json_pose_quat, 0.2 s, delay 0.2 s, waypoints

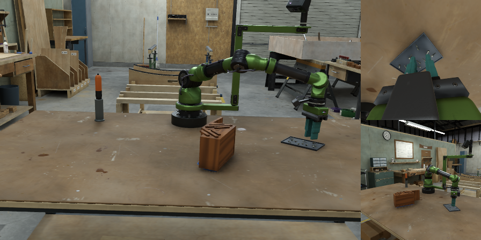R 281 488 44, 1 -3 -100, 93 36 0, 26. Camera 1688 -30 473, -97 -1 -26, -1 100 3
{"arm": {"position": [0.281, 0.488, 0.044], "rotation": [0.013, 0.568, 0.823, -0.011], "gripper": 0.026}}

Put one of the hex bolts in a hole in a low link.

{"arm": {"position": [0.274, 0.497, 0.033], "rotation": [0.014, 0.475, 0.880, -0.010]}}
